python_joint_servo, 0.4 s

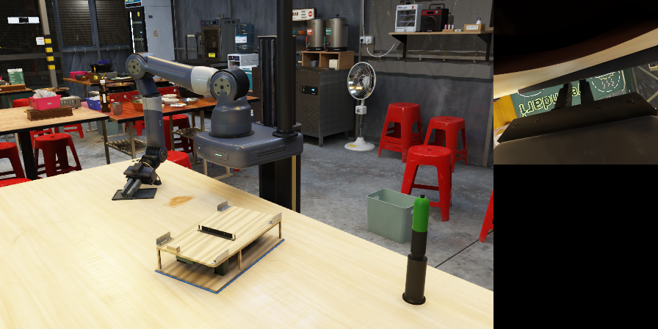R joints 62 85 95 89 66 0, 392 -190 777, 79 45 -41, -49 87 0, 17. Torso joints 588. Base. Camera 977 1285 1332, -58 -76 -29, -79 61 -3
arm.servo_j([1.075, 1.481, 1.663, 1.556, 1.155, -0.004])
arm.gripper.move(0.017)
torso.move(0.588)
base.move(0.000, 0.000, 0.000)

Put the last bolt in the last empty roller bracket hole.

arm.servo_j([1.071, 1.484, 1.661, 1.558, 1.148, -0.001])
arm.gripper.move(0.012)
